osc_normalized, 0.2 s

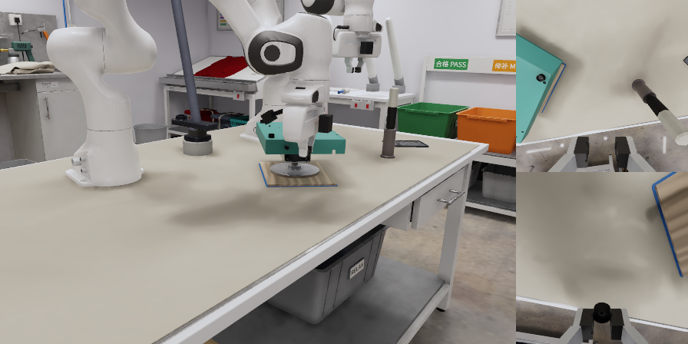R 552 -175 129, 0 -1 -100, -26 97 0, 15. L 419 281 290, 0 0 -100, 22 98 0, 24. Camera 1067 -962 345, -61 74 -28, 77 64 2

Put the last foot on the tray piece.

[-0.032, 0.250, 0.128, 0.000, 0.000, 0.000, 1.00, 0.000, 0.000, 0.000, 0.000, 0.000, 0.000, 0.41]
